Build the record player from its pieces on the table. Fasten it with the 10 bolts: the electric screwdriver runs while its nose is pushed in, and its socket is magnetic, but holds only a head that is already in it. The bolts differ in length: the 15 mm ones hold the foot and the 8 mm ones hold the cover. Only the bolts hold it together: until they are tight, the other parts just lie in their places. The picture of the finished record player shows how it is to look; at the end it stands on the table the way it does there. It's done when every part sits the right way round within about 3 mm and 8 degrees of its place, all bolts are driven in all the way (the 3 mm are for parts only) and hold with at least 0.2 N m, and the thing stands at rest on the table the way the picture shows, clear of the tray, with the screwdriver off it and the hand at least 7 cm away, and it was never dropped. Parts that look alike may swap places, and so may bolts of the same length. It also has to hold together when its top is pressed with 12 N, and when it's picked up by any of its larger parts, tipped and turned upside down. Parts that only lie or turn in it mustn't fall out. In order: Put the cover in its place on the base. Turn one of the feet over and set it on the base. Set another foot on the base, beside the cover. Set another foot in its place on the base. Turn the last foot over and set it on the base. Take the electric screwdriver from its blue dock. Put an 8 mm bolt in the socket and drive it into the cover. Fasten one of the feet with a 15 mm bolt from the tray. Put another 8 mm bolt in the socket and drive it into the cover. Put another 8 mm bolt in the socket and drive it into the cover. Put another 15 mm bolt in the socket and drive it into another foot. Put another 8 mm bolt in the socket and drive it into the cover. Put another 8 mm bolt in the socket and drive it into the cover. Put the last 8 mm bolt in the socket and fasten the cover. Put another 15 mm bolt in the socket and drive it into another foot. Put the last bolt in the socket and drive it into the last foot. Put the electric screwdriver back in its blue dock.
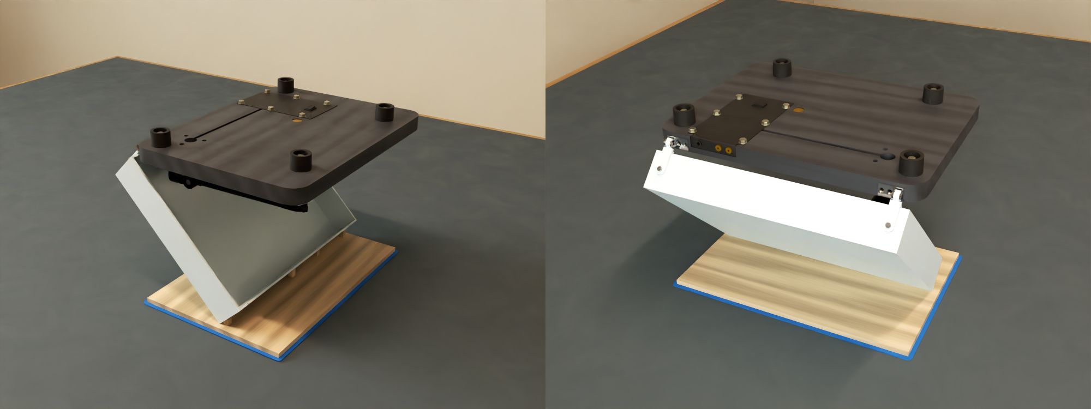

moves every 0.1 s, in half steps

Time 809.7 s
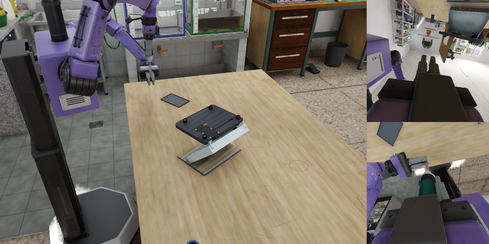C533 R460617571491600497519499402035e436540497 L460653572518510402598499518010e390596650

R536496478500494500500 L496510522502500499500
R558500465500490500500 L498516536506500498500
R586504449502486499500 L505524550515502494500
R604508436502482499500 L514532560529504490500
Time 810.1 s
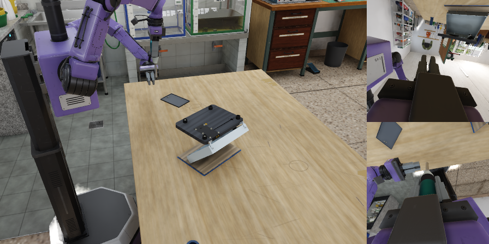C533 R469617565491600497524500403035e439541494 L459655577518513403598497518010e389596651

R619510426501478497500 L527542569545506484500
R624512423499478498500 L539546575560510478500
R627514420499478498500e566528458 L547550579571514476500
R627516420500478500500 L552550583577518474500
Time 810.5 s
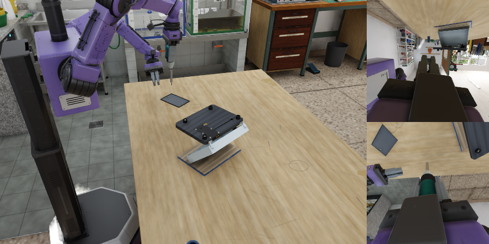C533 R487619554492600497535500406035e448543488 L465662588516539410598482510010e392591649

R626518419500476500500 L553552585578522476500
R625518417500476500500 L556552585579526478500
R623516418499478498500 L556550585579530480500
R623514418499478498500 L557548587580532482500
